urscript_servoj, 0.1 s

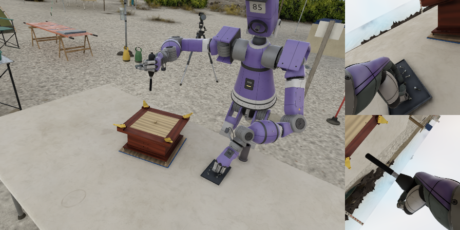R joints 79 78 -60 116 7 -33 -14, 601 -363 426, 84 -54 -5, 54 84 -7, 0, tips 16 36 123, 18 44 123, 6 43 74, -10 39 72. L joints 39 23 -39 90 15 -57 41, 507 86 1, -2 -18 -98, -100 5 2, 1, tips 18 -35 107, 19 -58 108, 6 -43 74, -10 -40 66. Torso joints 475. Base. Camera 1339 376 763, -71 -50 -49, -61 79 7
servoj([1.3874, 1.3611, -1.0460, 2.0281, 0.1218, -0.5699, -0.2362]) # right
rq_move(255) # right
set_thumb([0.016, 0.036, 0.123]) # right
set_index([0.018, 0.044, 0.123]) # right
set_middle([0.006, 0.043, 0.074]) # right
set_ring([-0.010, 0.039, 0.072]) # right
servoj([0.6851, 0.4016, -0.6870, 1.5772, 0.2625, -0.9872, 0.7094]) # left
rq_move(253) # left
set_thumb([0.018, -0.035, 0.107]) # left
set_index([0.019, -0.058, 0.108]) # left
set_middle([0.006, -0.043, 0.074]) # left
set_ring([-0.010, -0.040, 0.066]) # left
set_torso([0.475])
set_base([0.000, 0.000, 0.0000])

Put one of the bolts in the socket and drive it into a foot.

servoj([1.3911, 1.3621, -1.0470, 2.0290, 0.1337, -0.5714, -0.2412]) # right
set_thumb([0.029, 0.072, 0.104]) # right
set_index([0.023, 0.020, 0.109]) # right
set_middle([0.006, 0.043, 0.071]) # right
set_ring([-0.010, 0.040, 0.066]) # right
servoj([0.6846, 0.4004, -0.6874, 1.5732, 0.2618, -0.9837, 0.7088]) # left
